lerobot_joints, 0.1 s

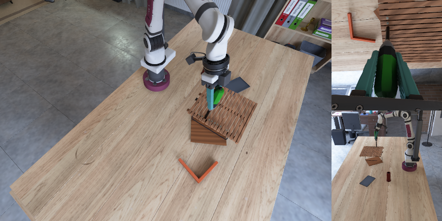R joints 25 9 98 -12 66 -36, 390 -161 296, 29 -4 -96, 17 99 1, 31. Camera 410 -489 725, -28 41 -87, 82 57 0
{"j1.pos": 25.4, "j2.pos": 8.8, "j3.pos": 98.3, "j4.pos": -12.1, "j5.pos": 66.2, "j6.pos": -36.2, "grip.pos": 38}

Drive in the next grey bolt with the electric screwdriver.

{"j1.pos": 27.6, "j2.pos": 9.7, "j3.pos": 96.9, "j4.pos": -9.8, "j5.pos": 68.3, "j6.pos": -39.9, "grip.pos": 0}
